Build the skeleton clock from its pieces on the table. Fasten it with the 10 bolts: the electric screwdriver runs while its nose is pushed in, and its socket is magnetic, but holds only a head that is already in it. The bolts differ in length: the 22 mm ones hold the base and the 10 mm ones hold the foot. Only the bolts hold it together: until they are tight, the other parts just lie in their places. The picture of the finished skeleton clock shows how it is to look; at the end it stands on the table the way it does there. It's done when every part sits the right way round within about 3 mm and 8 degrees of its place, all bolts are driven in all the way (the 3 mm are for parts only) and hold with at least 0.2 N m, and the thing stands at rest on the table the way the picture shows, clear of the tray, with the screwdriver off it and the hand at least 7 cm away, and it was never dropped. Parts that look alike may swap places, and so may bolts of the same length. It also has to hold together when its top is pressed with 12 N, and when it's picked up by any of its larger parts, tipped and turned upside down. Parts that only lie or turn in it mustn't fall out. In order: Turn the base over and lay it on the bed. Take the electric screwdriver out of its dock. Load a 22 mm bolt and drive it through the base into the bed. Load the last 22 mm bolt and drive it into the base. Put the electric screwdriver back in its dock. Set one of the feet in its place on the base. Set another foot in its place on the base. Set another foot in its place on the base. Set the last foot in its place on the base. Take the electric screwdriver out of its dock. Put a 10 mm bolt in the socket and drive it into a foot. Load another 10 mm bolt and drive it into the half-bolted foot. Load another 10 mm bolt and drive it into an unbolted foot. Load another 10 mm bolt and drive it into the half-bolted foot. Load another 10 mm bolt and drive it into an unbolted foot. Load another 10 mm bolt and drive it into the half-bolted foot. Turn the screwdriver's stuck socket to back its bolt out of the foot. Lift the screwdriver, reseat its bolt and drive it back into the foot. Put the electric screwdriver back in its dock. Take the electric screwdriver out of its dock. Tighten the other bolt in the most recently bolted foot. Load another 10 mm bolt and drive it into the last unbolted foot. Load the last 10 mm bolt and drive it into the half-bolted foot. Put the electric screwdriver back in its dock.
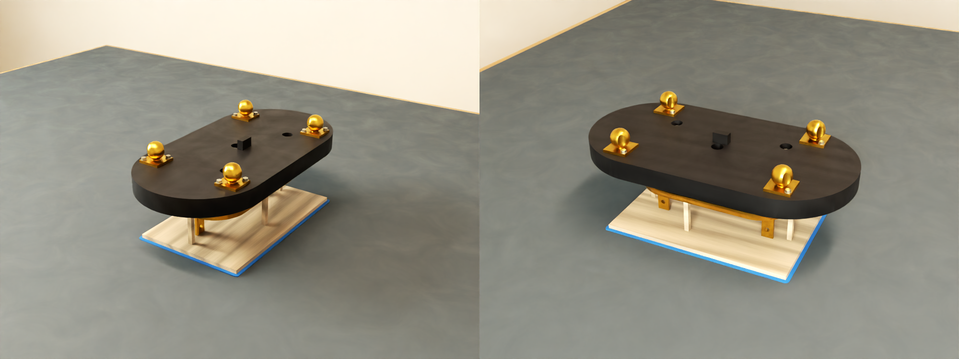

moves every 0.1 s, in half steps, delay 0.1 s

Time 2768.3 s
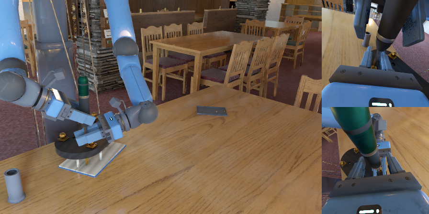C523 R450589453575552542545507411062e374569501 L440606449410524464461489591023e469555537

hold
hold
hold
hold
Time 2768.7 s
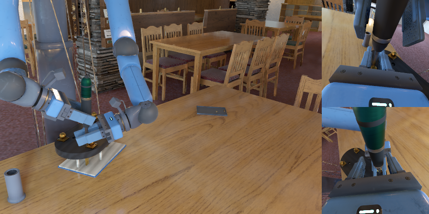C523 R450589453575552542545507411062e374569501 L440606449410524464461489591023e469555537

hold
hold
hold
hold
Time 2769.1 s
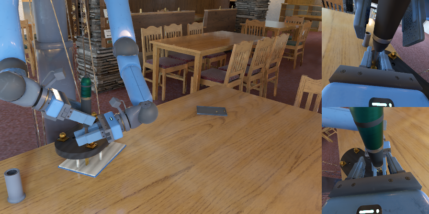C523 R450589453575552542545507411062e374569501 L440606449410524464461489591023e469555537

hold
hold
hold
hold
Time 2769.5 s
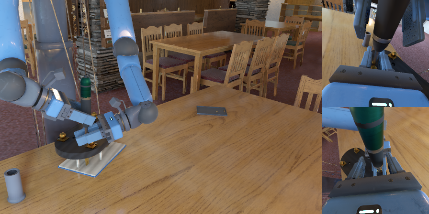C523 R450589453575552542545507411062e374569501 L440606449410524464461489591023e469555537

L500500500502502498500
L498500500502502498477
hold
L500500500
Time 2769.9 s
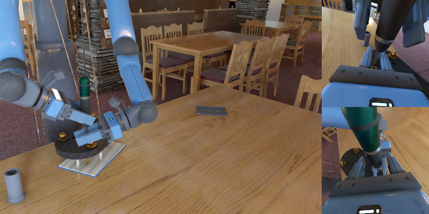C523 R450589453575552542545507411062e374569501 L439606449410526465462489592023e469555536

hold
hold
hold
hold
